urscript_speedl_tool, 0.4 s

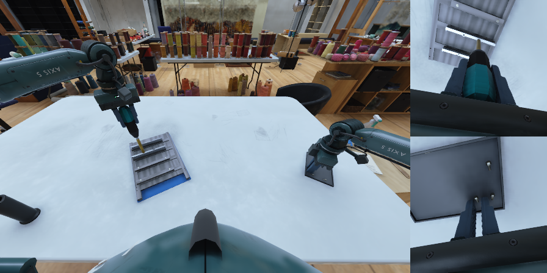R 437 477 332, 0 100 1, -48 1 -88, 10. L -270 288 399, 0 100 1, -84 0 -54, 34. Base. Head 0 42. Camera 492, 0 67 74, 100 0 0

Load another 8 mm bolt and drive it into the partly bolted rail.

speedl(in_tool([0.000, 0.000, 0.001, 0.00, 0.00, 0.00]), a=5) # right
rq_move(239) # right
speedl(in_tool([0.002, -0.001, 0.013, 0.00, 0.00, 0.00]), a=5) # left
rq_move(254) # left
set_base([0.000, 0.000, 0.000])
set_head([0.00, 0.00])
